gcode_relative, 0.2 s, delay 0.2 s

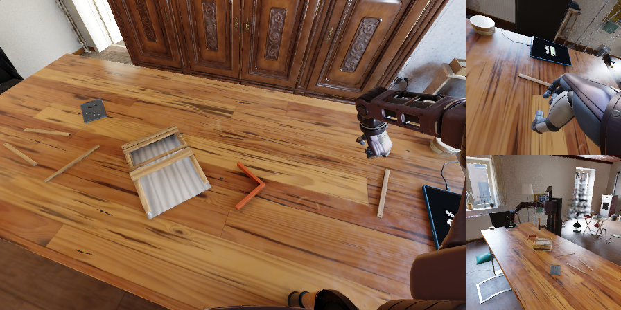R 504 -468 133, 33 -5 -94, -74 -64 -22, 16, tips 14 19 90, 14 58 92, 6 36 62, -9 34 55, -18 33 50. Base. Head -4 53. Camera 125 -8 649, 60 -4 -80, -7 -100 0

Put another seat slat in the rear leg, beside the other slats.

G91 G1 X-23.4 Y-22.9 Z-17.1 A-2.8 B3.0 C3.2 S10.0
M100 (thumb) 0.6 3.0 -2.0
M100 (index) 1.9 -6.0 -3.0
M100 (middle) 0.0 0.0 -1.6
M100 (ring) 0.0 0.0 -1.0
